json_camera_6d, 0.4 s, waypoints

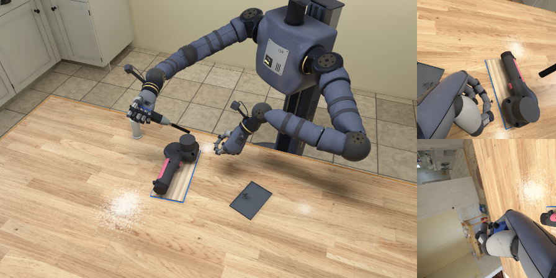R -230 -74 1041, 19 40 -90, -55 80 24, 0, tips 37 64 102, 20 37 70, 6 36 70, -10 34 69, -23 32 68. L 28 24 1221, -61 14 78, 26 -90 36, 0, tips 18 -39 107, 19 -51 109, 7 -45 63, -10 -43 56, -22 -42 51. Base. Camera 1016, 0 -71 -70
{"right": {"position": [-0.230, -0.074, 1.041], "rotation": [-0.812, -0.453, -0.367, -0.553, 0.799, 0.238], "gripper": 0.000, "thumb": [0.037, 0.064, 0.102], "index": [0.020, 0.037, 0.070], "middle": [0.006, 0.036, 0.070], "ring": [-0.010, 0.034, 0.069], "little": [-0.023, 0.032, 0.068]}, "left": {"position": [0.028, 0.024, 1.221], "rotation": [-0.748, -0.422, -0.513, 0.259, -0.897, 0.359], "gripper": 0.000, "thumb": [0.018, -0.039, 0.107], "index": [0.019, -0.051, 0.109], "middle": [0.007, -0.045, 0.063], "ring": [-0.010, -0.043, 0.056], "little": [-0.022, -0.042, 0.051]}, "base": [0.000, 0.000, 0.000]}

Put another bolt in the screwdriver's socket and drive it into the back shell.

{"right": {"position": [-0.194, -0.058, 1.064], "rotation": [-0.815, -0.448, -0.368, -0.550, 0.799, 0.245], "gripper": 0.000, "thumb": [0.033, 0.074, 0.097], "index": [0.020, 0.043, 0.052], "middle": [0.006, 0.044, 0.051], "ring": [-0.010, 0.042, 0.047], "little": [-0.022, 0.038, 0.046]}, "left": {"position": [0.028, 0.023, 1.221], "rotation": [-0.747, -0.422, -0.513, 0.260, -0.896, 0.359], "gripper": 0.000, "thumb": [0.021, -0.053, 0.098], "index": [0.022, -0.037, 0.099], "middle": [0.007, -0.045, 0.063], "ring": [-0.010, -0.043, 0.056], "little": [-0.022, -0.042, 0.051]}, "base": [0.000, 0.000, 0.000]}
